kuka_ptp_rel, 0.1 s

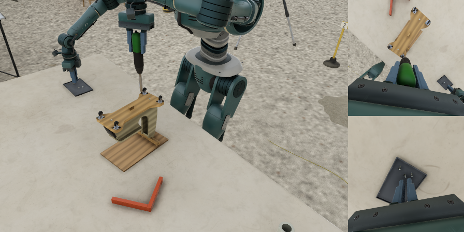R joints 63 57 -92 66 -94 62 55, 480 -451 33, 0 -1 -100, -70 -72 0, 8. L joints 107 27 -90 109 -80 97 -65, 406 77 366, 11 8 -99, 56 -83 -1, 34. Torso joints 453. Base. Camera 899 927 800, -49 -64 -60, -79 61 0

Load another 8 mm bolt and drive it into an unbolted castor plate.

R: GRIP(9.0)
L: PTP_REL {A1 -0.29, A2 0.00, A3 -0.18, A4 0.03, A5 -0.34, A6 -0.22, A7 0.00}
L: GRIP(0.0)
